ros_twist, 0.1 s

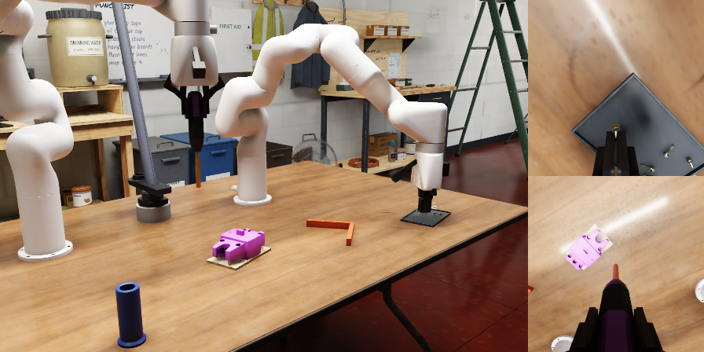R 360 -62 362, 0 -1 -100, -44 -90 1, 32. L 557 558 55, -1 -2 -100, -84 54 -1, 2. Camera 1303 -649 472, -75 62 -24, 64 77 -2

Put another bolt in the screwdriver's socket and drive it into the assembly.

right_twist: {linear: {x: 0.006, y: 0.003, z: -0.001}, angular: {x: 0.00, y: 0.00, z: 0.46}}
right_gripper: {position: 0.000}
left_twist: {linear: {x: -0.060, y: -0.172, z: 0.104}, angular: {x: -0.39, y: 0.11, z: 0.08}}
left_gripper: {position: 0.000}
